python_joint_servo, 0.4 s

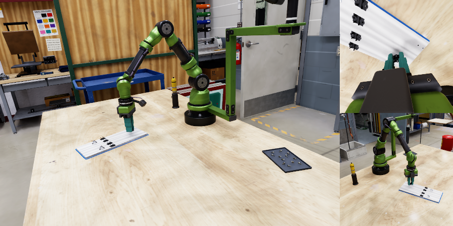R joints 6 26 3 114 -15 46 22, 384 -23 44, 0 0 -100, -58 -81 0, 17. Camera 621 1013 473, -38 -86 -33, -90 43 -8
arm.servo_j([0.109, 0.462, 0.060, 1.981, -0.258, 0.810, 0.391])
arm.gripper.move(0.017)

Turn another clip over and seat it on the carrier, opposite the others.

arm.servo_j([0.203, 0.417, 0.204, 2.076, -0.335, 0.771, -0.106])
arm.gripper.move(0.011)
